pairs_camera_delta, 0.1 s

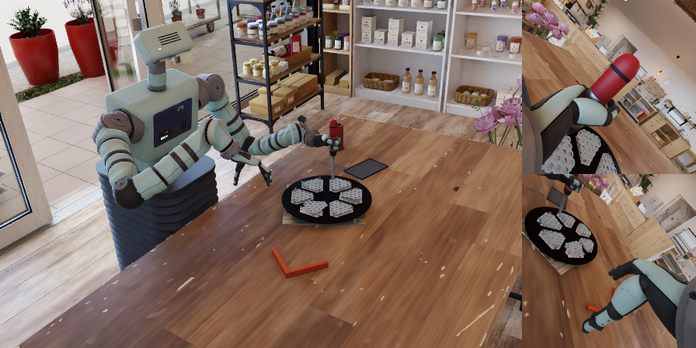R -27 24 1606, 7 88 48, 100 -5 -6, 81, tips 13 -11 103, 18 87 105, 3 89 105. L 257 -87 1831, 15 46 -87, -99 5 -14, 0, tips 29 -53 86, 17 -30 58, 4 -30 57. Base. Camera 1007, -7 -87 -48

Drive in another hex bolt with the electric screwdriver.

R: position x=-1 y=+0 z=+0 thumb thumb_x=+0 thumb_y=+0 thumb_z=+0 index index_x=+0 index_y=+1 index_z=-1 middle middle_x=+0 middle_y=+0 middle_z=+0 | L: position x=-2 y=-7 z=-3 rotation rx=+0.4 ry=+0.2 rz=-0.1 thumb thumb_x=+0 thumb_y=-1 thumb_z=-1 index index_x=+2 index_y=-8 index_z=-11 middle middle_x=+0 middle_y=-8 middle_z=-9 | base forward=+0 left=+0 turn_left=+0.0
